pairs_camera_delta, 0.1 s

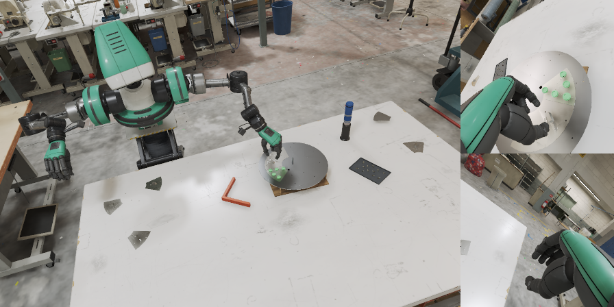R -638 82 1247, 22 93 29, 17 25 -95, 31, tips 15 24 124, 21 70 125, 4 70 125, -12 71 122, -28 73 109. L 189 8 1429, 14 75 65, -82 -29 50, 18, tips 15 -24 124, 15 -70 125, 6 -44 74, -10 -40 66, -21 -39 60. Base. Camera 1064, -13 -74 -66

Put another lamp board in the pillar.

R: position x=+0 y=+0 z=+0 grip=-1 thumb thumb_x=+0 thumb_y=+0 thumb_z=+0 index index_x=+0 index_y=+0 index_z=+0 middle middle_x=+0 middle_y=-1 middle_z=+0 ring ring_x=+0 ring_y=+0 ring_z=+0 little little_x=+0 little_y=+0 little_z=+0 | L: position x=-27 y=-5 z=-5 rotation rx=-0.2 ry=-1.1 rz=-1.0 grip=+1 thumb thumb_x=+0 thumb_y=+0 thumb_z=+0 index index_x=+0 index_y=+0 index_z=+0 middle middle_x=+0 middle_y=+0 middle_z=+0 ring ring_x=+0 ring_y=+0 ring_z=+0 little little_x=+0 little_y=+0 little_z=+0 | base forward=+0 left=+0 turn_left=+0.0
